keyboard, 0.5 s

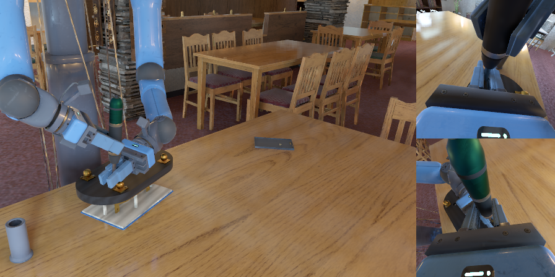R -204 350 797, 71 58 40, 47 4 -88, 30. L -220 434 780, -48 25 -84, -87 -8 48, 14. Base. Camera 573, 1 38 92, 100 -3 0

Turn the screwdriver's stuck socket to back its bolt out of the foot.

R> r1 s3 i1 x9 L> d1 s2 i2 q4 x14
